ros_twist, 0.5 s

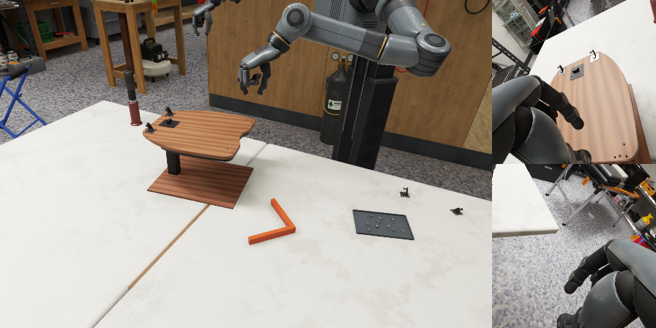R 529 -445 1053, -1 0 -100, 99 -15 -1, 12, tips 17 26 123, 25 67 125, 6 44 75, -13 40 67. L 520 330 1052, 0 0 -100, -99 14 0, 13, tips 17 -26 123, 25 -67 125, 6 -44 75, -13 -40 66. Base. Camera 815 1235 1406, -25 -81 -54, -96 28 2

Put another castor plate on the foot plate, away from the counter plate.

right_twist: {linear: {x: -0.047, y: -0.053, z: 0.001}, angular: {x: 0.00, y: 0.00, z: -0.09}}
right_gripper: {position: 0.013}
right_thumb: {thumb_x: 0.000, thumb_y: 0.000, thumb_z: 0.000}
right_index: {index_x: 0.000, index_y: 0.000, index_z: 0.000}
right_middle: {middle_x: 0.000, middle_y: 0.000, middle_z: 0.000}
right_ring: {ring_x: 0.000, ring_y: 0.000, ring_z: 0.000}
left_twist: {linear: {x: 0.034, y: -0.054, z: 0.001}, angular: {x: -0.01, y: 0.00, z: -0.09}}
left_gripper: {position: 0.013}
left_thumb: {thumb_x: 0.000, thumb_y: 0.000, thumb_z: 0.000}
left_index: {index_x: 0.000, index_y: 0.000, index_z: 0.000}
left_middle: {middle_x: 0.000, middle_y: 0.000, middle_z: 0.000}
left_ring: {ring_x: 0.000, ring_y: 0.000, ring_z: 0.000}
cmd_vel: {linear: {x: 0.000, y: 0.000}, angular: {z: 0.372}}
